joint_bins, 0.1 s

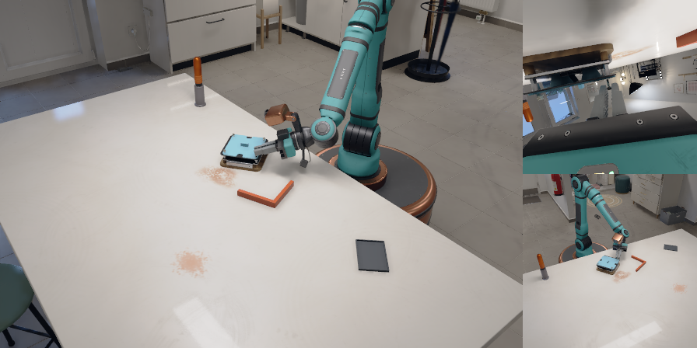R joints -47 -1 133 -93 59 128, 588 289 832, 91 -27 -31, 28 96 -2, 8. Base. Camera 948 1628 1691, -22 -79 -57, -96 27 0

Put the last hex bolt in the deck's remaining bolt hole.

128 128 128 128 128 128 1 128 128 128
